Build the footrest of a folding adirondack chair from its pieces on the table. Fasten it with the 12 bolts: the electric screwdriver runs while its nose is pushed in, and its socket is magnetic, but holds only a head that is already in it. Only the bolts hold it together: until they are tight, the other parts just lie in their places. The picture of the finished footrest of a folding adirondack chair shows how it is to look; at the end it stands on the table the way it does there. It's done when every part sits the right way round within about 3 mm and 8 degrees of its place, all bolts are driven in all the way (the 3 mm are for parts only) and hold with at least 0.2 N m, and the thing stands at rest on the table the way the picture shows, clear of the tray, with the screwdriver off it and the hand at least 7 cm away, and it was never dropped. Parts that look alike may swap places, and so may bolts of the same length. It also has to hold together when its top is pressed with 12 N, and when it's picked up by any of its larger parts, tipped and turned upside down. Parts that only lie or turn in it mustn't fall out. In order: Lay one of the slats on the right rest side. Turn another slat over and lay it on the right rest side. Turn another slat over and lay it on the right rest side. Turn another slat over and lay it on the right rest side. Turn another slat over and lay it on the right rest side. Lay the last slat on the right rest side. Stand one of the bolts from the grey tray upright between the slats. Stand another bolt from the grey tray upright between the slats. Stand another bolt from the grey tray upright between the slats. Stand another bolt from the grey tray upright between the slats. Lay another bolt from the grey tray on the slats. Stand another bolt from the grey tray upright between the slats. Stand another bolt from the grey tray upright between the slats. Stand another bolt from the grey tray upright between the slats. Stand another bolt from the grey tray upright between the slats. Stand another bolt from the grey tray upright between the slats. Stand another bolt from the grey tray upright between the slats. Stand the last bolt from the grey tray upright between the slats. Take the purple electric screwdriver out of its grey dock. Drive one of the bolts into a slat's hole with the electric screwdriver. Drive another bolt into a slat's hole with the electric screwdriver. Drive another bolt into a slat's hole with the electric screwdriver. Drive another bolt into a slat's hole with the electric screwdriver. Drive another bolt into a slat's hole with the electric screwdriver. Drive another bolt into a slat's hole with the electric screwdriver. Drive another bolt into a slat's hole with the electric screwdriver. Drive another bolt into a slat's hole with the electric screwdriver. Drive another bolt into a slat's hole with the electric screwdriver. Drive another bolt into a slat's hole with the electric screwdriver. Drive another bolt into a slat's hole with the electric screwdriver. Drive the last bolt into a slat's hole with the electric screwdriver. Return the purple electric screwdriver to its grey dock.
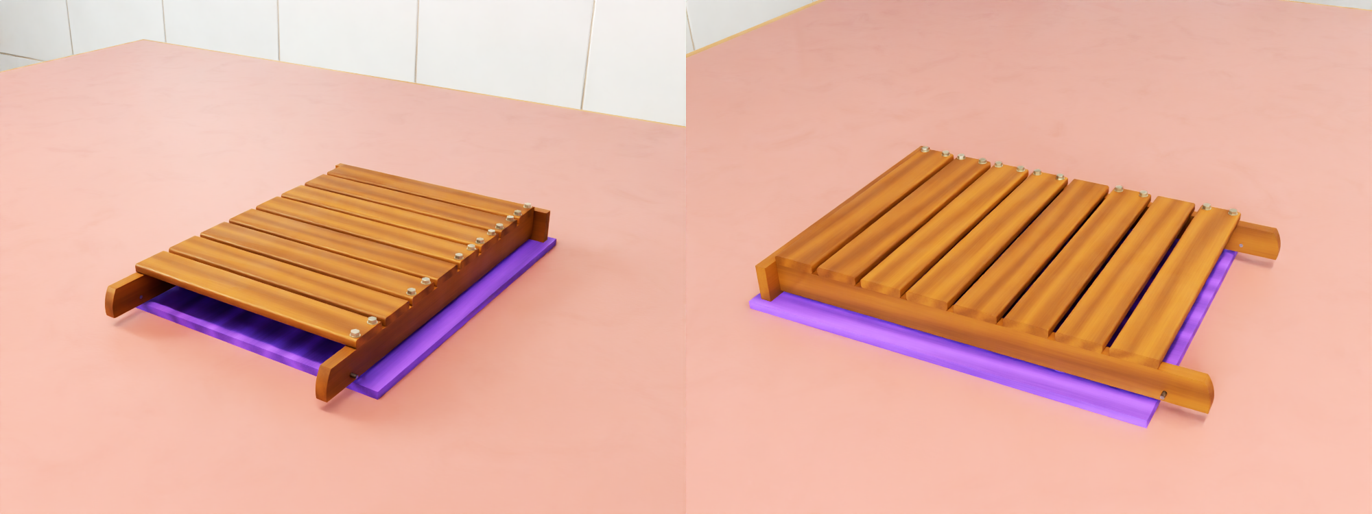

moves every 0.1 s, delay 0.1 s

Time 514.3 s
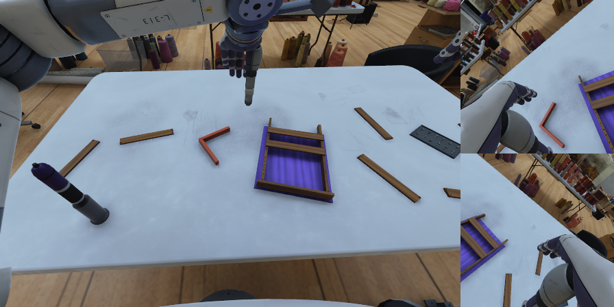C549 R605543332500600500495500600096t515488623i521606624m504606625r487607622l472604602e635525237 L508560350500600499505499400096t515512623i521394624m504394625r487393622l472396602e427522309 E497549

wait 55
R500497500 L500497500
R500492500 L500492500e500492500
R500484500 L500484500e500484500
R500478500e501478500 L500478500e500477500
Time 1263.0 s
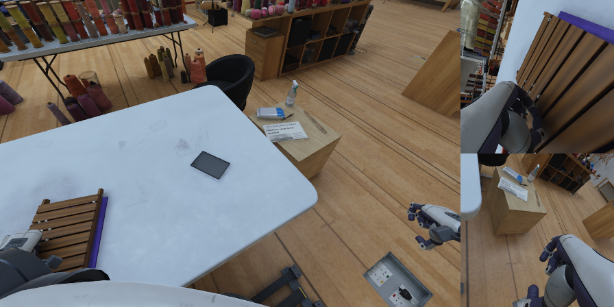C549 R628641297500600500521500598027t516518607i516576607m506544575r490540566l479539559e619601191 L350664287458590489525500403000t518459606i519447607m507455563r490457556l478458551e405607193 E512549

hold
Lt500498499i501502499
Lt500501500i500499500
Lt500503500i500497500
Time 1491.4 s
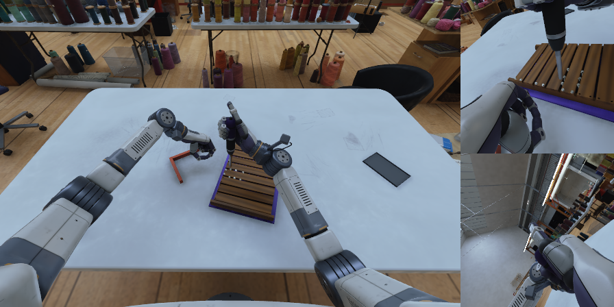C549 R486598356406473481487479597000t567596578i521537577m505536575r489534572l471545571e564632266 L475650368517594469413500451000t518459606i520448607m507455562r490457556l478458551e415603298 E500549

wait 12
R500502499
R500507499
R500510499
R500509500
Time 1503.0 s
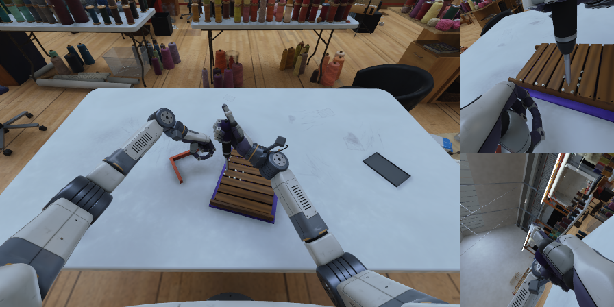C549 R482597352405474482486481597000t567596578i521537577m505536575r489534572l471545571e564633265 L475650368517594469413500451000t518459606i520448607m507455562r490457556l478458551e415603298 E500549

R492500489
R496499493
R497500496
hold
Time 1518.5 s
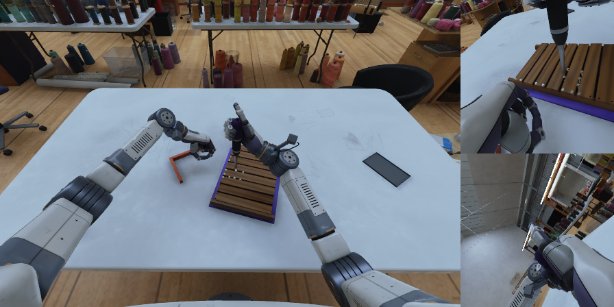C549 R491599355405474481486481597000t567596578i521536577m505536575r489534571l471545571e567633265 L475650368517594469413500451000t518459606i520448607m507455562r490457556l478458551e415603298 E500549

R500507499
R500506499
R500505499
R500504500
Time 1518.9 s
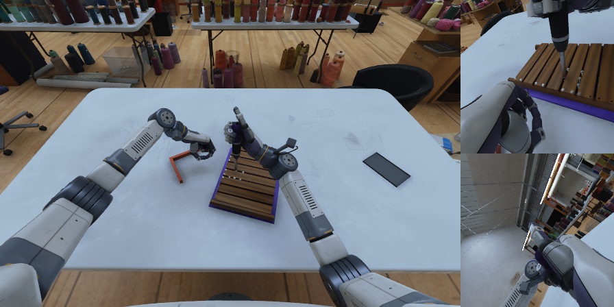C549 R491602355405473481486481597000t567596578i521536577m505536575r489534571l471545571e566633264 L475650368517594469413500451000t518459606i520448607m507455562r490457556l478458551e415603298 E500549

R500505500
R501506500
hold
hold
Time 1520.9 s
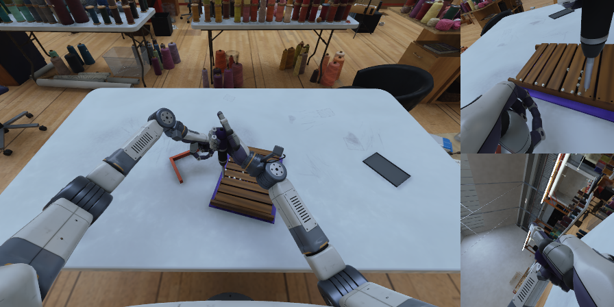C549 R479597343405474481486481597000t567596578i521536577m505536575r489534571l471545571e564635258 L475650368517594469413500451000t518459606i520448607m507455562r490457556l478458551e415603298 E500549

R497500497
hold
hold
hold
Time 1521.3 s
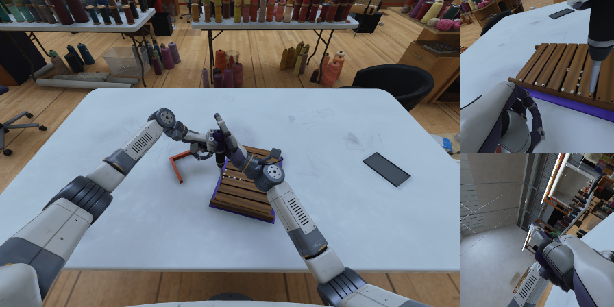C549 R478598342405474481486481597000t567596578i521536577m505536575r489534571l471545571e564635257 L475650368517594469413500451000t518459606i520448607m507455562r490457556l478458551e415603298 E500549

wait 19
R499500500
R499502500e502500501
R499503500
R500503500
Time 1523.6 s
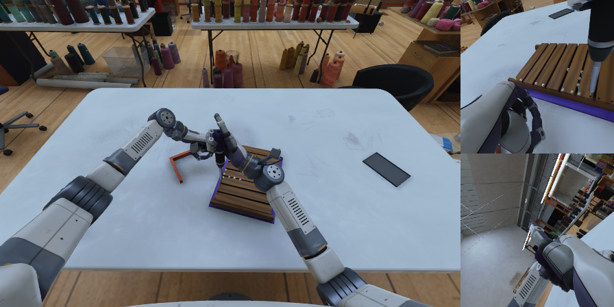C549 R478598342405473481486481597000t567596578i521536577m505536575r489534571l471545571e564635257 L475650368517594469413500451000t518459606i520448607m507455562r490457556l478458551e415603298 E500549

R501503500
R501503500
R500502500
R500502500
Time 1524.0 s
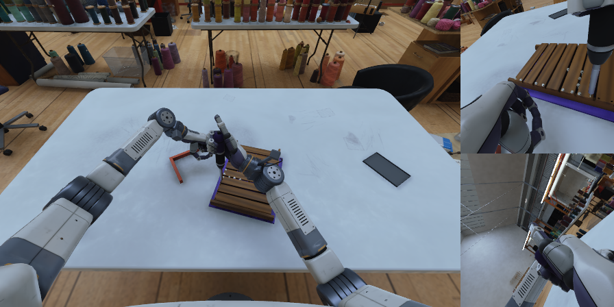C549 R478599342405473481486481597000t567596578i521536577m505536575r489534571l471545571e563636257 L475650368517594469413500451000t518459606i520448607m507455562r490457556l478458551e415603298 E500549

R500502500
R500503500
R500503499
R500503499
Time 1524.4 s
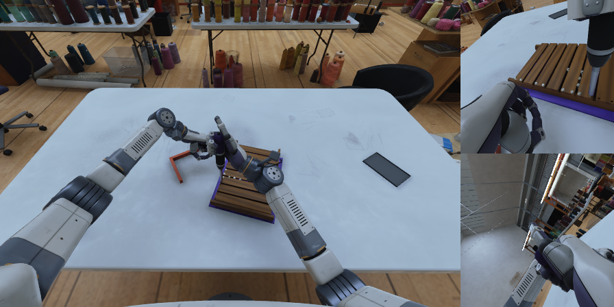C549 R478600342405473481486481597000t567596578i521536577m505536575r489534571l471545571e563636256 L475650368517594469413500451000t518459606i520448607m507455562r490457556l478458551e415603298 E500549

R500503500
R500503501
R500499500
hold
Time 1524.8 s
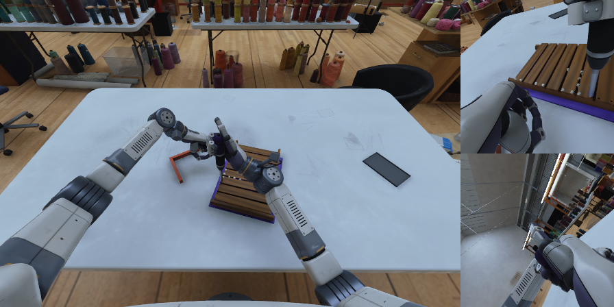C549 R478601342405474481486481597000t567596578i521536577m505536575r489534571l471545571e562636256 L475650368517594469413500451000t518459606i520448607m507455562r490457556l478458551e415603298 E500549

hold
hold
hold
hold
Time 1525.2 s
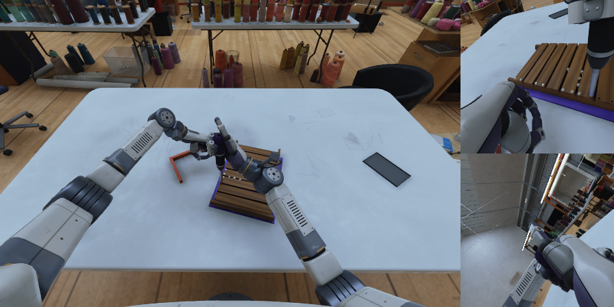C549 R478601342405474481486481597000t567596578i521536577m505536575r489534571l471545571e563636256 L475650368517594469413500451000t518459606i520448607m507455562r490457556l478458551e415603298 E500549

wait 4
R500500500
R499501500
R498502500
R498504499
R498504499
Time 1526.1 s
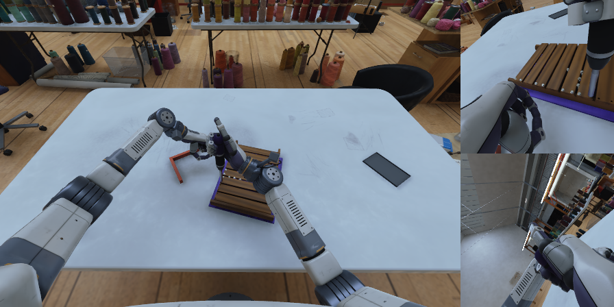C549 R477601342405474481486481597000t567596578i521536577m505536575r489534571l471545571e562636256 L475650368517594469413500451000t518459606i520448607m507455562r490457556l478458551e415603298 E500549

R499505500
R499504500
hold
hold
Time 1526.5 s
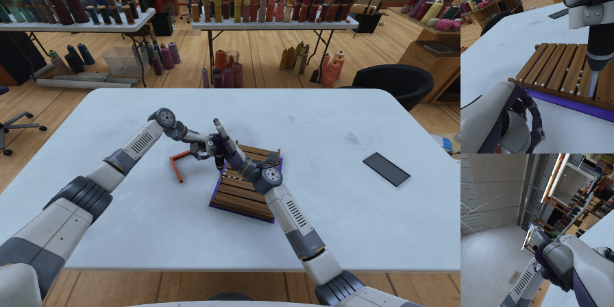C549 R477602342405475481486481597000t567596578i521536577m505536575r489534571l471545571e562636256 L475650368517594469413500451000t518459606i520448607m507455562r490457556l478458551e415603298 E500549

R500504501
hold
hold
hold
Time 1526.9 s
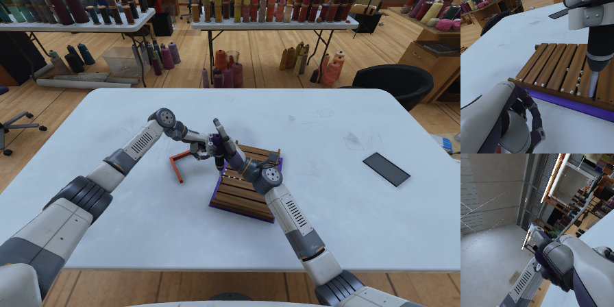C549 R477602342405475481486481597000t567596578i521536577m505536575r489534571l471545571e562636256 L475650368517594469413500451000t518459606i520448607m507455562r490457556l478458551e415603298 E500549

R501504500
hold
R500504500
R500504500
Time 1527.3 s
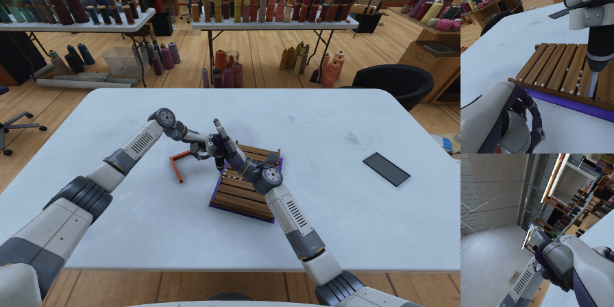C549 R477602342405475481486480597000t567596578i521536577m505536575r489534571l471545571e562636256 L475650368517594469413500451000t518459606i520448607m507455562r490457556l478458551e415603298 E500549

hold
hold
hold
R500504501
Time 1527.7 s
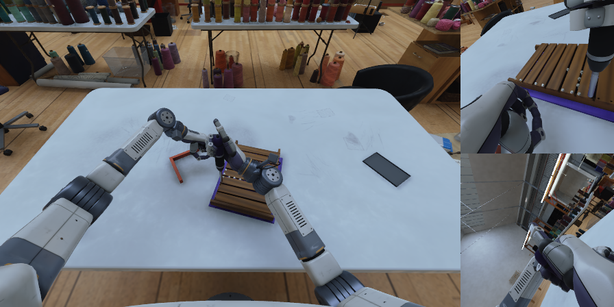C549 R477602342405475481486480597000t567596578i521536577m505536575r489534571l471545571e562636256 L475650368517594469413500451000t518459606i520448607m507455562r490457556l478458551e415603298 E500549

hold
hold
hold
hold
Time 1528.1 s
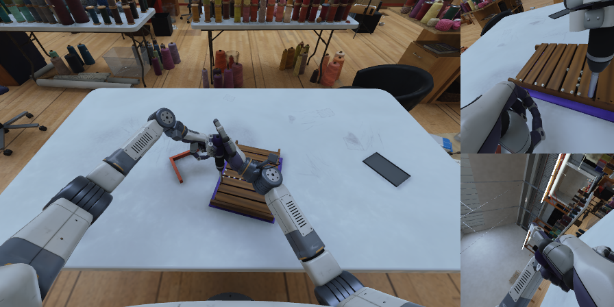C549 R477602342405475481486480597000t567596578i521536577m505536575r489534571l471545571e562636256 L475650368517594469413500451000t518459606i520448607m507455562r490457556l478458551e415603298 E500549

R500504501
hold
R500504501
R500504501
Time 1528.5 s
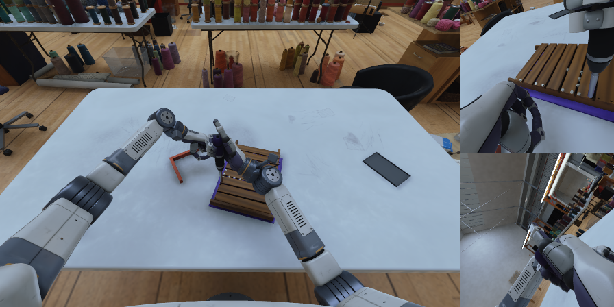C549 R477603342405475481486480597000t567596578i521536577m505536575r489534571l471545571e562636256 L475650368517594469413500451000t518459606i520448607m507455562r490457556l478458551e415603298 E500549

hold
R500504500
hold
R500505500
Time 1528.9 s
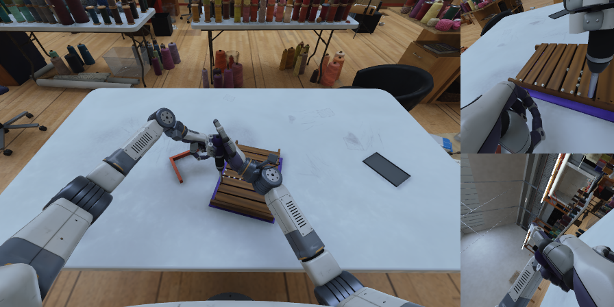C549 R477603342405475481486480597000t567596578i521536577m505536575r489534571l471545571e562636256 L475650368517594469413500451000t518459606i520448607m507455562r490457556l478458551e415603298 E500549

hold
hold
R500504501
hold
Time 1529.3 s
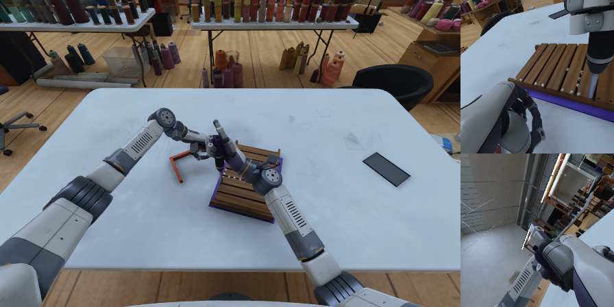C549 R477603342405475481486480597000t567596578i521536577m505536575r489534571l471545571e562636256 L475650368517594469413500451000t518459606i520448607m507455562r490457556l478458551e415603298 E500549

hold
R501504501
hold
hold
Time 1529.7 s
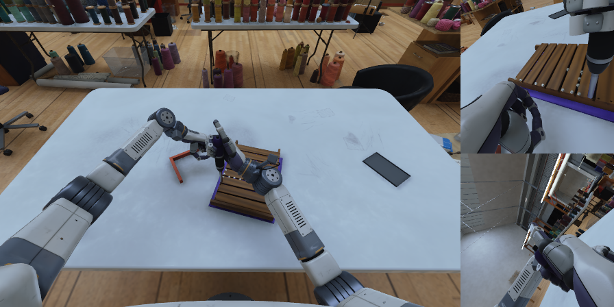C549 R477603342405475481486480597000t567596578i521536577m505536575r489534571l471545571e562636256 L475650368517594469413500451000t518459606i520448607m507455562r490457556l478458551e415603298 E500549

hold
hold
hold
Ri500500495m500502493
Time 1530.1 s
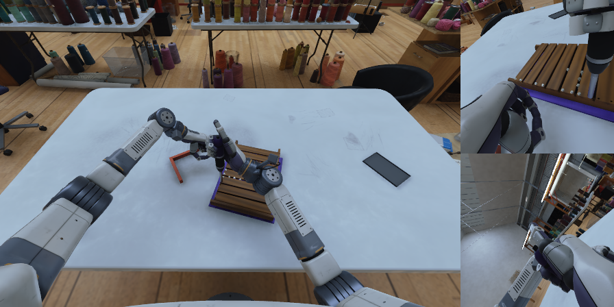C549 R477603342405475480485480597000t567596578i521536576m505535574r489533571l471544571e562636256 L475650368517594469413500451000t518459606i520448607m507455562r490457556l478458551e415603298 E500549

Rr500502493
hold
hold
hold
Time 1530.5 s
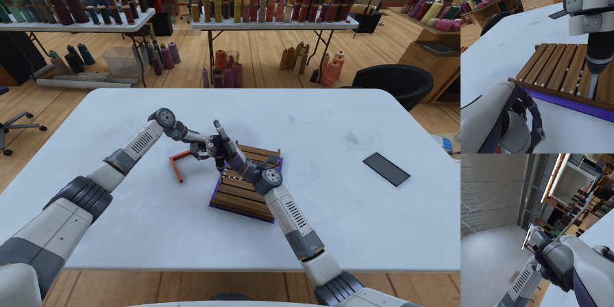C549 R477603342405475481486480597000t567595578i521536577m505536575r489534571l471545571e562636256 L475650368517594469413500451000t518459606i520448607m507455562r490457556l478458551e415603298 E500549

hold
hold
hold
hold
hold
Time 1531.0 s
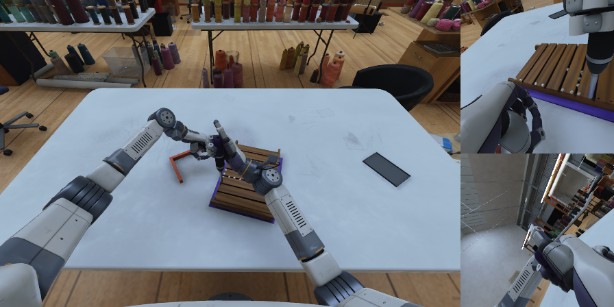C549 R477603342405475481486480597000t567595578i521536577m505536575r489534571l471545571e562636256 L475650368517594469413500451000t518459606i520448607m507455562r490457556l478458551e415603298 E500549

hold
hold
hold
hold
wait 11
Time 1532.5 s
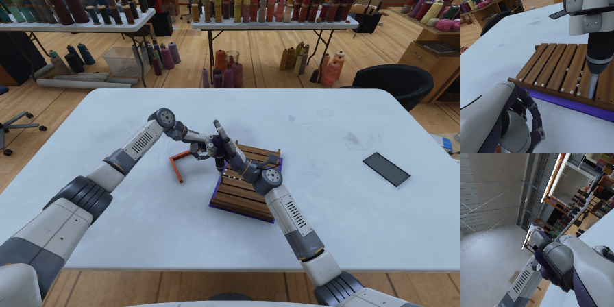C549 R477603342405475481486480597000t567595578i521536577m505536575r489534571l471545571e562636256 L475650368517594469413500451000t518459606i520448607m507455562r490457556l478458551e415603298 E500549

hold
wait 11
R503502505497500502500
R508499511494500504500
R513498520489501507500
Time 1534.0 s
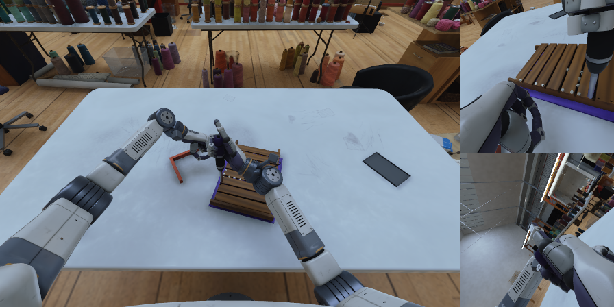C549 R478603343405474481486482597000t567595578i521536577m505536575r489534571l471545571e562636256 L475650368517594469413500451000t518459606i520448607m507455562r490457556l478458551e415603298 E500549

R517499527485501509500
R519502530483500510500
R520504531483500510500
R517505528485500509500
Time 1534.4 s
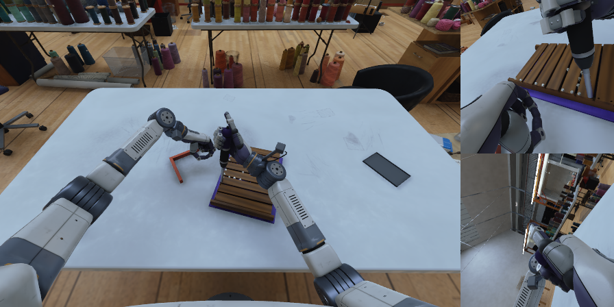C549 R484602353409459488487500599000t567595578i521536577m505536575r489534571l471545571e562635260 L475650368517594469413500451000t518459606i520448607m507455562r490457556l478458551e415603298 E500549

R513504522488501507500
R508502514492500504500
R504498506
R498491497502500499500
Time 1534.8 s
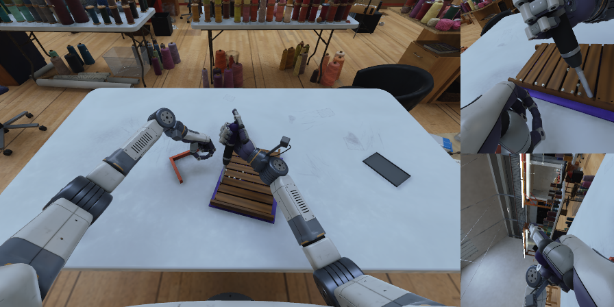C549 R489603361413450495486514598000t567595578i521536577m505536575r489534571l471545571e562634263 L475650368517594469413500451000t518459606i520448607m507455562r490457556l478458551e415603298 E500549

R493485488507500496500
R495486485510500494500e509499499
R504491489510500493500
R513495494511500493500
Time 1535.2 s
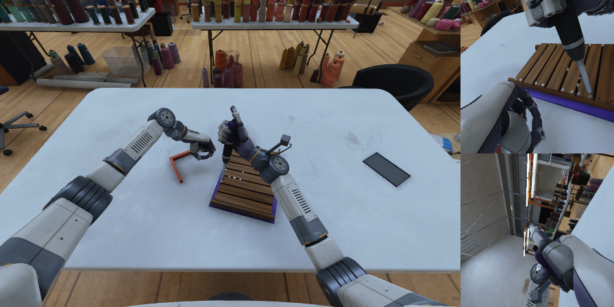C549 R488598357411456490487504599000t567595578i521536577m505536575r489534571l471545571e566634263 L475650368517594469413500451000t518459606i520448607m507455562r490457556l478458551e415603298 E500549

R519496495513500492500
R519496493514500492500
R517497493513500492500
R513498494510500494500
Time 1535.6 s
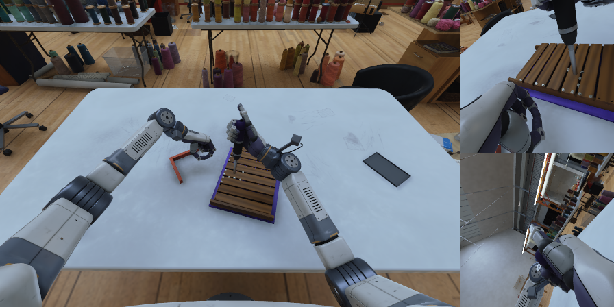C549 R495598354407468484487488598000t567595578i521536577m505535575r489534571l471545571e570633262 L475650368517594469413500451000t518459606i520448607m507455562r490457556l478458551e415603298 E500549

R509498497507500496500
R506498498505499497500
hold
R502499499
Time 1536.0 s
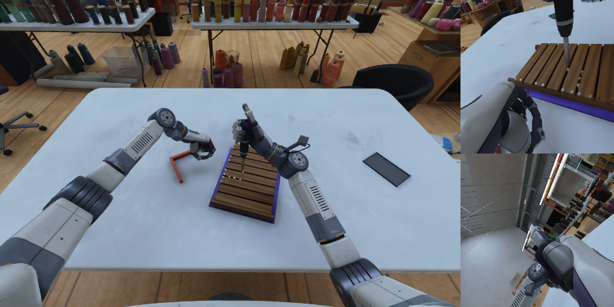C549 R498597353405474481486481597000t567595578i521536577m505535575r489534571l471545571e572632263 L475650368517594469413500451000t518459606i520448607m507455562r490457556l478458551e415603298 E500549

hold
hold
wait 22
R500504500
R500508499
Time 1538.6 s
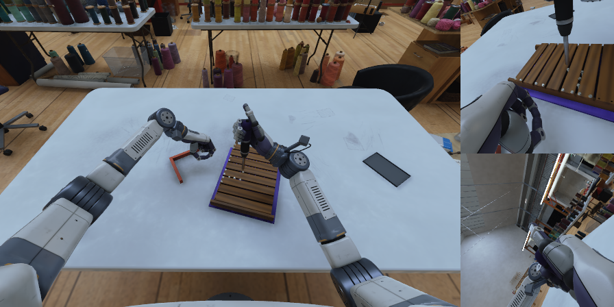C549 R498597353406473481486481597000t567595578i521536577m505535575r489534571l471545571e572633262 L475650368517594469413500451000t518459606i520448607m507455562r490457556l478458551e415603298 E500549

R499511499
R499509499
R499507500
R500506501
